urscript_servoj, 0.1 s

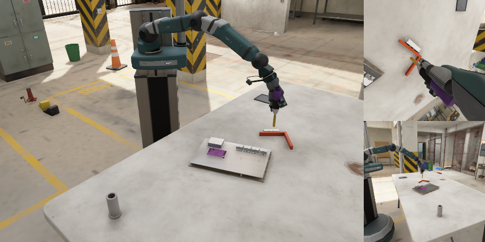R joints -56 69 52 21 -108, 538 635 190, 83 20 -51, -53 57 -63, 0, tips 72 92 78, 22 51 85, 5 42 72. Torso joints 716. Base. Camera 1783 237 815, -88 -4 -48, -2 100 -4
servoj([-0.9696, 1.1974, 0.9147, 0.3638, -1.8888])
rq_move(255)
set_thumb([0.072, 0.092, 0.078])
set_index([0.022, 0.051, 0.085])
set_middle([0.005, 0.042, 0.072])
set_torso([0.716])
set_base([0.000, 0.000, 0.0000])

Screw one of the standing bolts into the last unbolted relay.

servoj([-0.9785, 1.2078, 0.8950, 0.3767, -1.8932])
set_thumb([0.064, 0.096, 0.080])
set_index([0.022, 0.049, 0.079])
set_middle([0.005, 0.043, 0.066])
set_base([-0.040, -0.001, 0.0444])
